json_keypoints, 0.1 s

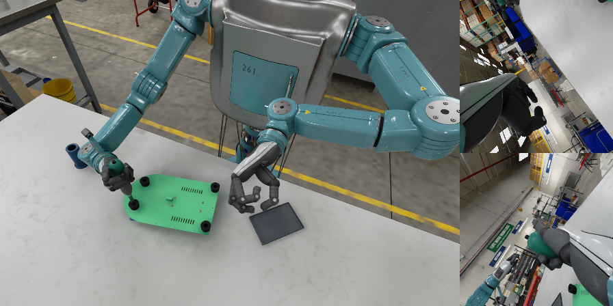R 533 -179 984, -34 85 40, 92 38 -2, 0, tips 65 96 78, 21 30 75, 5 30 60. L 563 130 1059, 79 56 -25, -58 81 -1, 3, tips 18 -34 106, 18 -61 107, 7 -43 74. Base. Camera 790 129 1490, -61 -19 -77, -38 92 7
{"right": {"points": [573.7, -281.2, 936.6, 523.6, -182.6, 984.3, 542.1, -175.0, 983.8], "thumb": [65.2, 95.7, 78.5], "index": [20.8, 30.1, 74.9], "middle": [5.0, 30.0, 60.1]}, "left": {"points": [468.4, 62.0, 1088.9, 556.0, 139.1, 1058.6, 569.7, 120.0, 1058.8], "thumb": [17.6, -33.6, 106.4], "index": [18.0, -60.8, 107.4], "middle": [6.6, -43.2, 73.9]}, "base": [0.0, 0.0, 0.000]}

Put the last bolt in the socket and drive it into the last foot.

{"right": {"points": [574.8, -281.6, 936.2, 525.1, -183.1, 984.4, 543.6, -175.5, 983.9], "thumb": [64.5, 96.0, 80.3], "index": [21.9, 32.8, 65.3], "middle": [5.5, 34.5, 56.9]}, "left": {"points": [468.3, 62.0, 1088.8, 556.0, 139.1, 1058.5, 569.6, 120.1, 1058.7], "thumb": [17.7, -33.2, 106.7], "index": [17.7, -60.8, 107.3], "middle": [6.6, -43.2, 73.3]}}
